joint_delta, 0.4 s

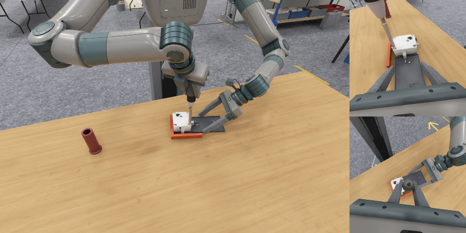R joints 70 36 -73 103 -77 87 109, 509 -83 203, -35 37 -86, 71 71 1, 32. L joints 39 30 -63 96 84 -63 122, 497 -9 19, -18 -69 -71, -97 25 0, 96. Torso joints 754. Base. Camera 994 -313 589, -69 23 -69, 32 95 0

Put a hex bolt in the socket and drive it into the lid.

R504491496488501507502490 L495493501497505508494490 B500500500
